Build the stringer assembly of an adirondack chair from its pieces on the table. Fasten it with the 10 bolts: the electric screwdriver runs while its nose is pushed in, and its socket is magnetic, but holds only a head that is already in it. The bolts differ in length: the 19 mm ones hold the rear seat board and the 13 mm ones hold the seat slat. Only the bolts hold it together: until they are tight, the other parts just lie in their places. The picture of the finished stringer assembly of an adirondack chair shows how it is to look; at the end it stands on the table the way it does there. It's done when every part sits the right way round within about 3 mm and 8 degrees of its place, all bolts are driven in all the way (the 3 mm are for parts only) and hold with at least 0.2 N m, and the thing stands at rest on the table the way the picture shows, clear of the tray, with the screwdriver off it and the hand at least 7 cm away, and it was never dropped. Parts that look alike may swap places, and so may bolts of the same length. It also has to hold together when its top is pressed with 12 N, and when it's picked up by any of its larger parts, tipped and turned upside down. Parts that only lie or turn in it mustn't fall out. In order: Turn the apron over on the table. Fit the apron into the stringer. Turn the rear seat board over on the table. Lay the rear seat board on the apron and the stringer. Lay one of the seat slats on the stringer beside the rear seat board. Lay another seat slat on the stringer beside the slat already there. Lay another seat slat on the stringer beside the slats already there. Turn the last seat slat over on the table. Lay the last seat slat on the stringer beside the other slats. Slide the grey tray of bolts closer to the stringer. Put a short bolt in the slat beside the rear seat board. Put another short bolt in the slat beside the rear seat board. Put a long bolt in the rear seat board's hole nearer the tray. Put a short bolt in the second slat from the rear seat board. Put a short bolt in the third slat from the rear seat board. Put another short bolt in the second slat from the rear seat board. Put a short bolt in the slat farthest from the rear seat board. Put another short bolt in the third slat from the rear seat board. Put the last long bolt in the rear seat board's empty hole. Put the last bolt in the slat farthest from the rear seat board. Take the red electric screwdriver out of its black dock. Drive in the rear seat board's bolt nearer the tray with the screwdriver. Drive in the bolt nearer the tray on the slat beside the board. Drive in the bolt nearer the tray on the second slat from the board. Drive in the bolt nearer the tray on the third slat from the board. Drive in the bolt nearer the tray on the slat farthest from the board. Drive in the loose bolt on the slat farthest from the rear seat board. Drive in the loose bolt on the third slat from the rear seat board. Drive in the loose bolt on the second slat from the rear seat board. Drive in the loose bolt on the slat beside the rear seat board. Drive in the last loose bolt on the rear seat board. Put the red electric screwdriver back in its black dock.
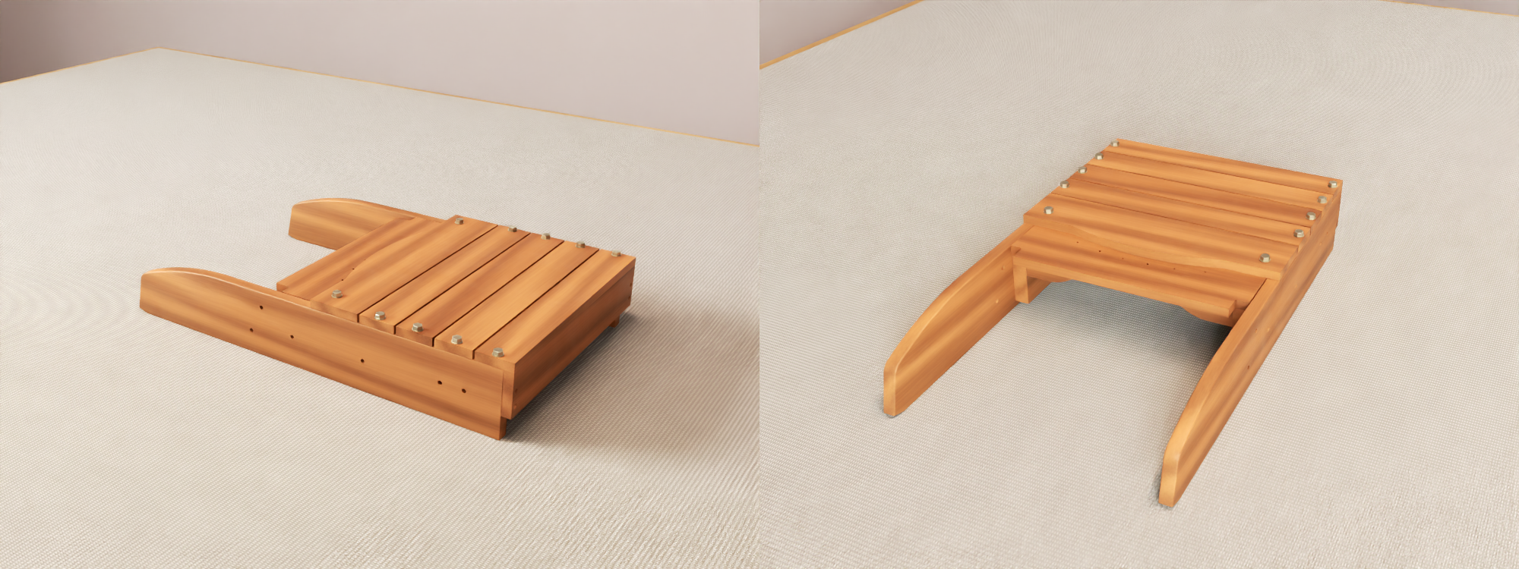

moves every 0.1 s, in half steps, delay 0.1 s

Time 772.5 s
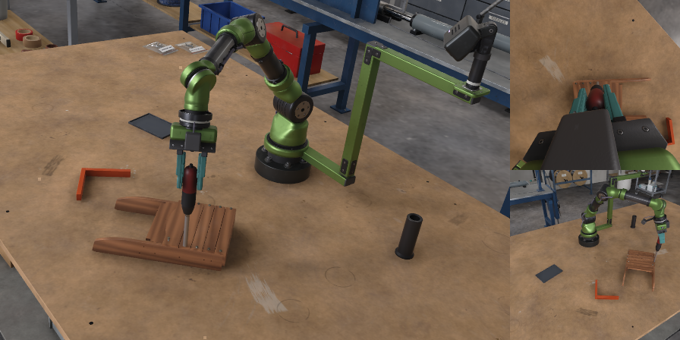C530 R483675528501596471400500495031e505615618

hold
hold
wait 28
R500512502
R497506504498500500500
R491502507495500495500
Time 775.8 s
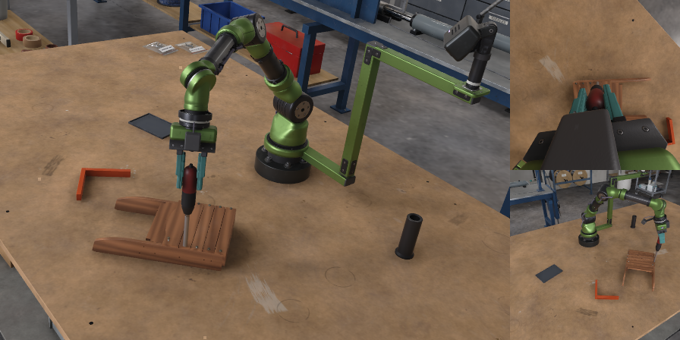C530 R482674528502595470400501496031e505615619

R479502519488500486500
R469506531481500479500
R464510537477500476500e453506563
R461514538478500474500
R462516536478500474500
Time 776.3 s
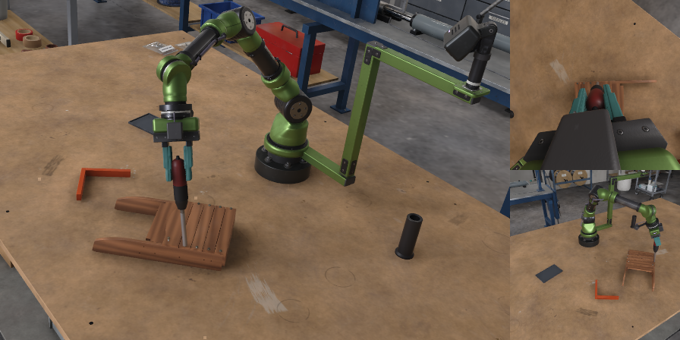C530 R473675536522584451403521494031e495616632

R467514531481500477500
R478510521490500486500
R488506510495500493500
R495496505
R497488504
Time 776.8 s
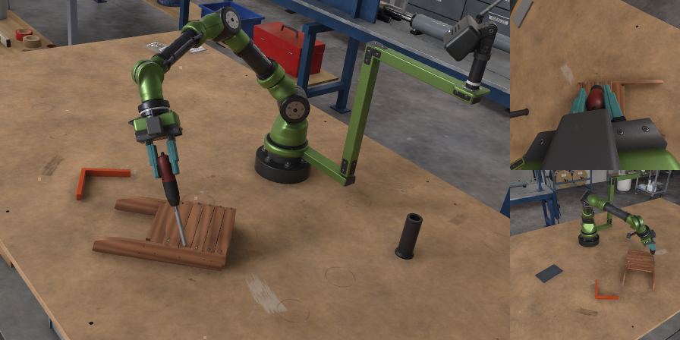C530 R469676540529578444405530492031e489620640

R500480498505500505500
R503480496507500507500
R507478493511500510500
R511480494514502514500
R520484491519502519500
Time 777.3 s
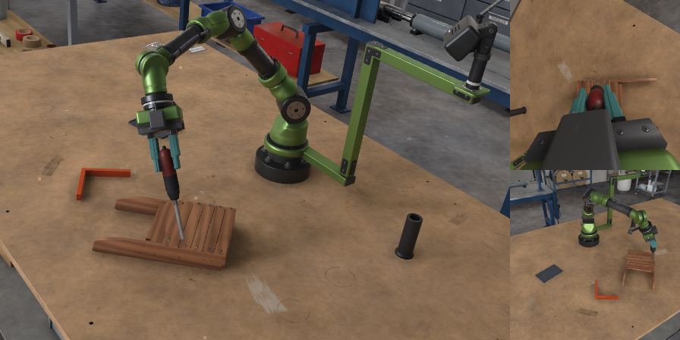C530 R470671539523584451403523495031e494617635

R524486490523500522500
R524488490523500524500
R522490489521498524500
R518496491515498521500
R513502494510498514500
